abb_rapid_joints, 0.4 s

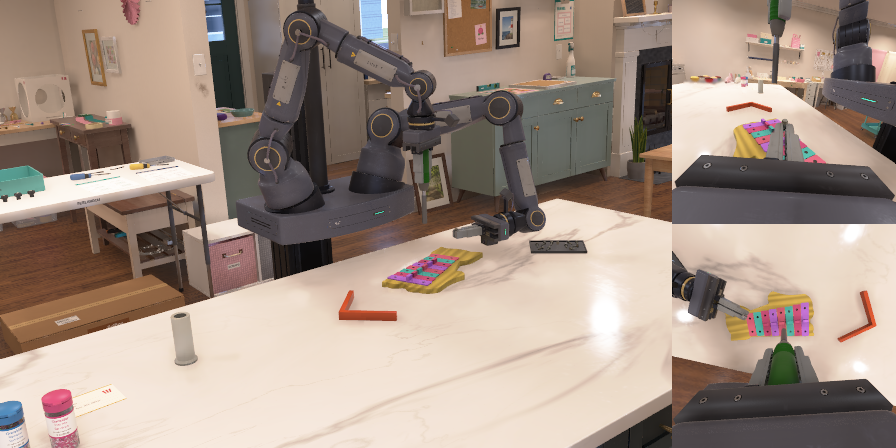R joints -50 38 -16 93 -7 62 20, 405 34 1027, -1 -1 -100, 35 -94 0, 29. L joints 27 71 -7 84 47 92 19, 404 149 852, -21 -98 0, -98 21 0, 3. Torso joints 540. Base. Camera 1759 -1112 1434, -80 52 -28, 56 83 -7
T_ROB_R: MoveAbsJ [-50.0,37.7,-16.0,93.5,-7.2,62.3,19.6], vmax, fine, tool0;
T_ROB_R: g_MoveTo 29.3;
T_ROB_L: MoveAbsJ [26.9,70.5,-6.5,83.9,47.1,92.2,19.2], vmax, fine, tool0;
T_ROB_L: g_MoveTo 2.5;
Set_torso [540.1];
Set_base [0.0,0.0,0.0];

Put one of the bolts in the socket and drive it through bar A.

T_ROB_R: MoveAbsJ [-54.1,46.9,-13.2,82.3,-4.8,65.3,25.7], vmax, fine, tool0;
T_ROB_R: g_MoveTo 0.0;
T_ROB_L: g_MoveTo 0.2;
Set_base [0.0,-0.1,0.0];
